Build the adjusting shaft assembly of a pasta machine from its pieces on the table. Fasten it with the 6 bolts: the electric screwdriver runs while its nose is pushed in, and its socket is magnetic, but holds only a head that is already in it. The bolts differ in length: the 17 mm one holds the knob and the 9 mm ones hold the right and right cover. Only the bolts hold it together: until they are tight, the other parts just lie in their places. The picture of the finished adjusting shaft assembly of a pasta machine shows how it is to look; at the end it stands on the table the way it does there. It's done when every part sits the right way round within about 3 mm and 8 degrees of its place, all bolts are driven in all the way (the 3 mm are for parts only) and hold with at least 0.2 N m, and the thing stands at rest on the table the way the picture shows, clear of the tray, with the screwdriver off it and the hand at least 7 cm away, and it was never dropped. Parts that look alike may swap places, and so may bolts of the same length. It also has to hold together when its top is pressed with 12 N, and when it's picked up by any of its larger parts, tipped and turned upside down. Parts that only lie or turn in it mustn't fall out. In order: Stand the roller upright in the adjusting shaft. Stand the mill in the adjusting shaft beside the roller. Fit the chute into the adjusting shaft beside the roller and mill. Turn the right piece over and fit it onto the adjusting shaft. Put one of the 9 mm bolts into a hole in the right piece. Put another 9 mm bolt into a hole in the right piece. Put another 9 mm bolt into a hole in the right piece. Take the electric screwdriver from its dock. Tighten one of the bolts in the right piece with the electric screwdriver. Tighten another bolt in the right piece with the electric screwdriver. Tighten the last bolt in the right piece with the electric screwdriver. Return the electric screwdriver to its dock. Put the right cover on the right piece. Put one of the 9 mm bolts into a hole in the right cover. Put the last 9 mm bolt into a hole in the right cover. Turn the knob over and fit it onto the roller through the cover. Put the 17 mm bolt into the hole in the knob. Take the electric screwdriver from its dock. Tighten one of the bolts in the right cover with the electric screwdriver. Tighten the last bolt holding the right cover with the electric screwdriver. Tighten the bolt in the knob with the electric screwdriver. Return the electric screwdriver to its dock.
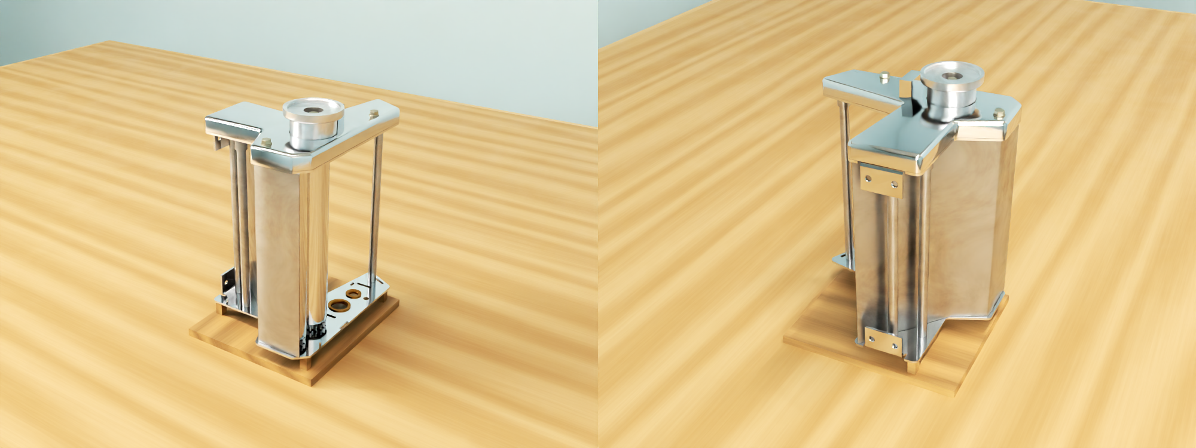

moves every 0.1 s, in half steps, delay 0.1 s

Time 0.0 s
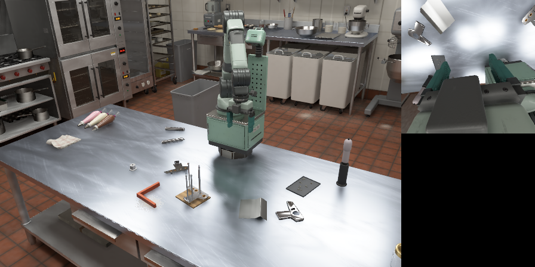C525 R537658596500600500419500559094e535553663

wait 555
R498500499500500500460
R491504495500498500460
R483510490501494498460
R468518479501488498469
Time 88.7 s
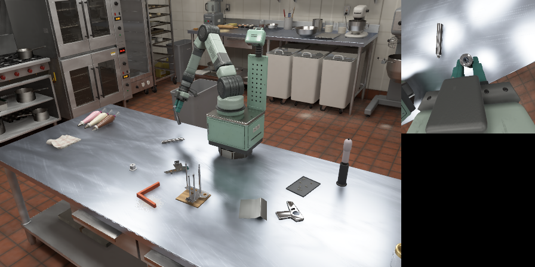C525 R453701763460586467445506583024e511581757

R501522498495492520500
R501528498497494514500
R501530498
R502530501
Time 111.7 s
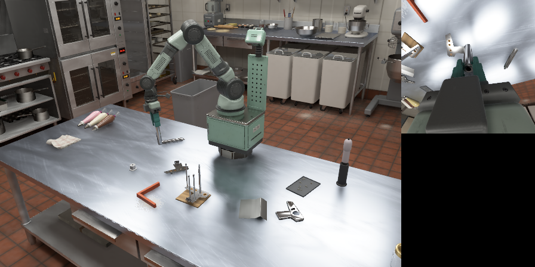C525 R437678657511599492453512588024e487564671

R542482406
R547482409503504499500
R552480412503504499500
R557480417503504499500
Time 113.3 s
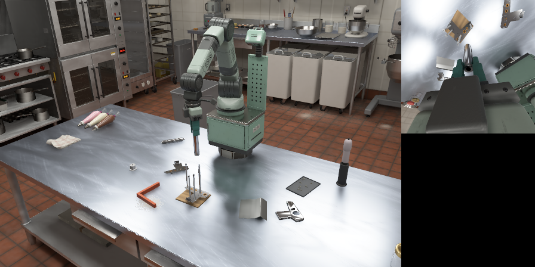C525 R489659588502600501472500596024e521559650

R508512458499504502500
R504518477499502502500
R501516491
R499512497
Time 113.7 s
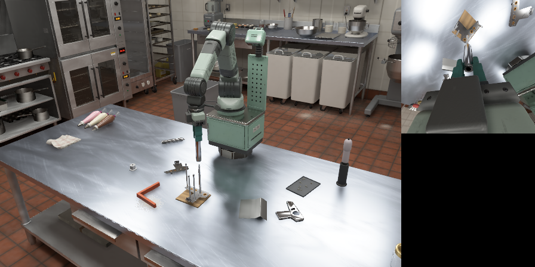C525 R490662580500600500475500597024e522562644

hold
hold
R500498500
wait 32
R500500500
R502502501
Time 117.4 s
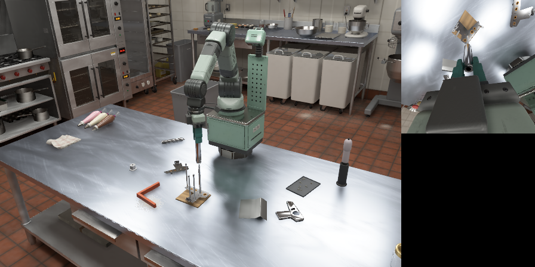C525 R490663580500600500475500597024e522563643

R502504501
R500506500
R500506500
hold
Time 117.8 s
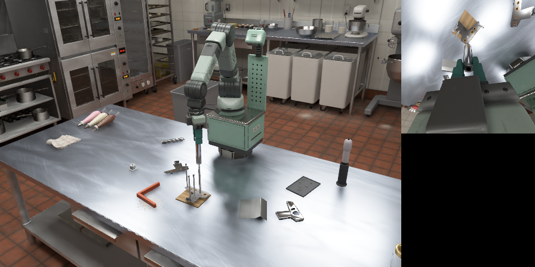C525 R490665580500600500475500597024e521563642

hold
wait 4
R500500500
R502502501
R501504503
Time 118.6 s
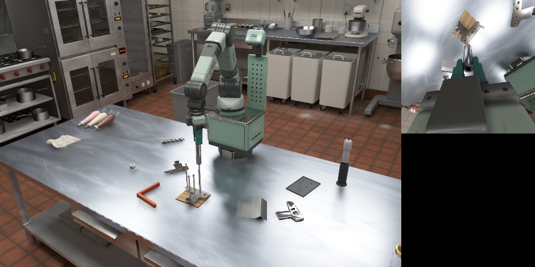C525 R490665580500600500475500597024e521564642

R500506500
R500506500
R500506500
R500506500
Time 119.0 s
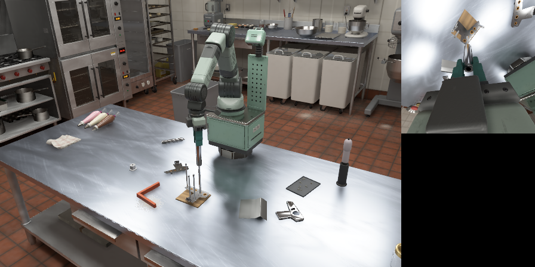C525 R491667580500600500475500597024e521564641

R500506500
R500506500
R500508500
R500508500
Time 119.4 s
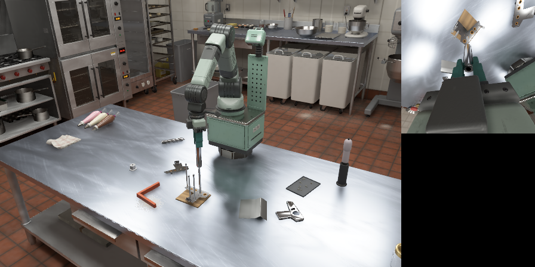C525 R491669580500600500475500597024e521564641

R499506497
R499506497
R500506500
R500506500
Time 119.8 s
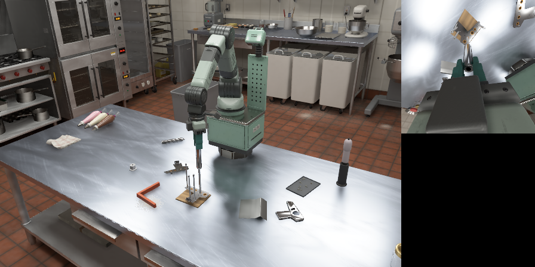C525 R490671580500600501475499597024e521565639

R500506500
R500504500
hold
hold
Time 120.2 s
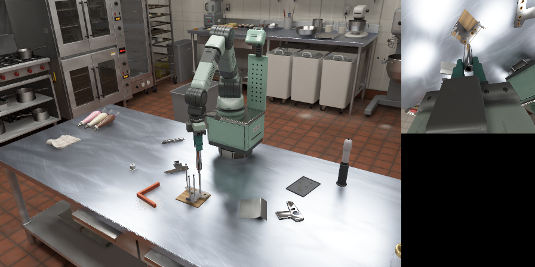C525 R490672580500600500475500597024e520566639

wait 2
R500498500
R500504500
R500510500
R500520500
R500530500
R500540500
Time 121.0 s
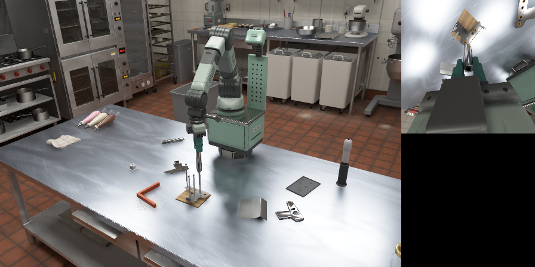C525 R490675580500600500475500597024e520567638

R500544500
R500548500
R500546500
R502540501
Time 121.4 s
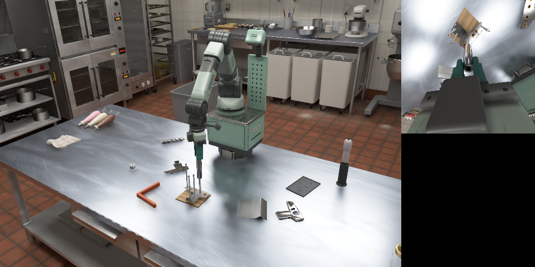C525 R490685580500600500475500597024e518571633

R501534503
R500526500
R500514500
hold
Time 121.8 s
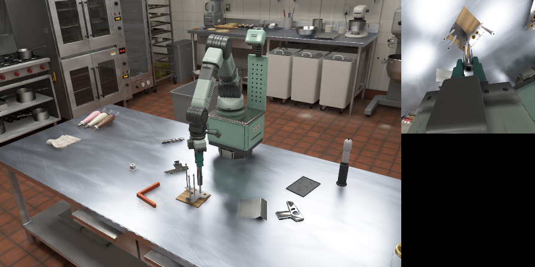C525 R490693580500600500475500597024e517575629

hold
hold
R500498500
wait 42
R502502501
R502504501
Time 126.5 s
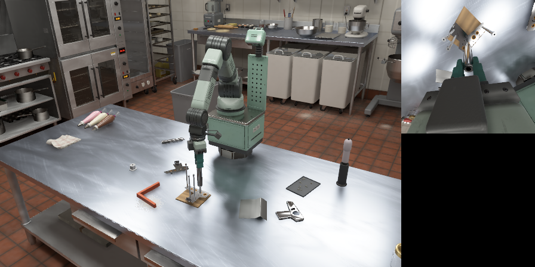C525 R490694580500600500475500597024e517575629

R502506501
R500506500
R500506500
R500508500
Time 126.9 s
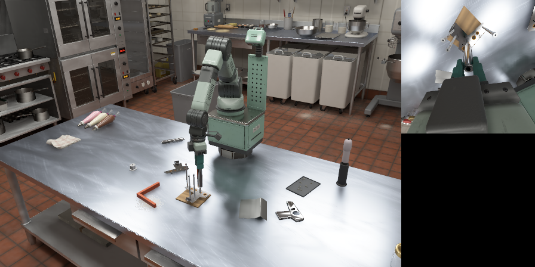C525 R490696580500600500475500597024e516576628

R502508501
R502508501
R500508500
R500508500
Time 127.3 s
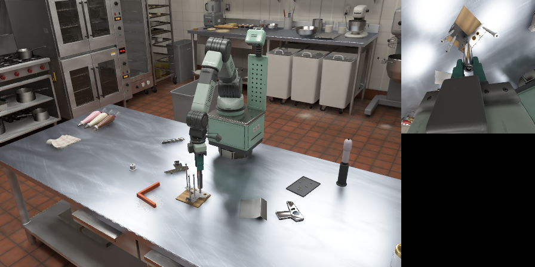C525 R490698580500600500475500597024e516577627

R501506498
R500506500
R500506500
R500508500
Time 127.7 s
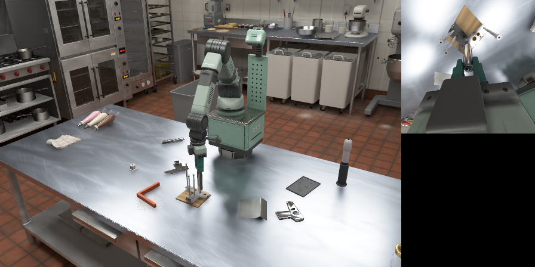C525 R490700580500600500475499597024e515578626

R500508500
R500498500
hold
hold
hold
